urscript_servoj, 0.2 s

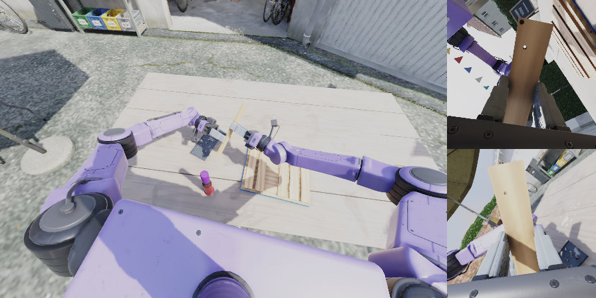R joints 78 39 68 104 95 -30 40, 518 56 972, 42 91 0, 64 -30 -71, 37. L joints 61 37 93 63 20 -106 -35, 482 93 924, -42 -91 0, 64 -30 -71, 37. Torso joints 769. Base. Camera 116 15 1468, 49 11 -86, 22 -97 0
servoj([1.3677, 0.6733, 1.1906, 1.8166, 1.6515, -0.5222, 0.6917]) # right
rq_move(155) # right
servoj([1.0594, 0.6493, 1.6270, 1.0934, 0.3499, -1.8465, -0.6078]) # left
rq_move(155) # left
set_torso([0.769])
set_base([0.000, 0.000, 0.0000])

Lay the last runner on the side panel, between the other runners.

rq_move(255) # right
servoj([1.0594, 0.6484, 1.6269, 1.0917, 0.3505, -1.8476, -0.6075]) # left
rq_move(81) # left
set_base([0.000, 0.000, -0.0001])
